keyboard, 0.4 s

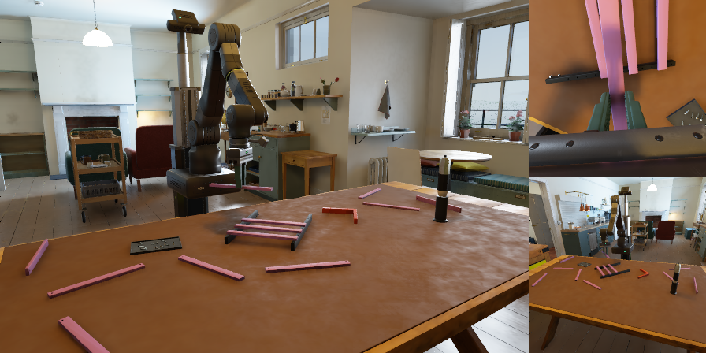R -85 250 1199, -1 100 -1, -34 -1 -94, 19. Base. Camera 415, 0 19 98, 100 1 0

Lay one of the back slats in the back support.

> d50 r14 w20 q3 x19
